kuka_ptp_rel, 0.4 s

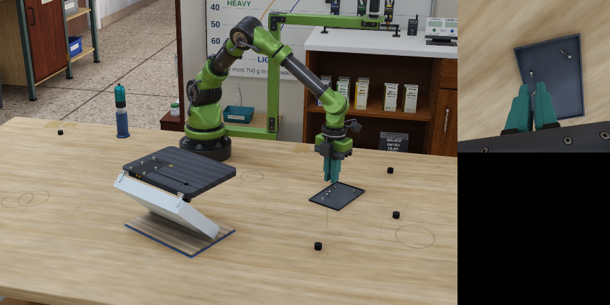R joints -48 40 28 94 -39 60 96, 171 427 47, 0 0 -100, 45 89 0, 10. Camera 1824 575 840, -88 -24 -40, -26 97 -1

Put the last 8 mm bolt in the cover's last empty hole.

PTP_REL {A1 -2.28, A2 1.48, A3 -0.55, A4 -0.13, A5 -0.28, A6 -1.53, A7 2.77}
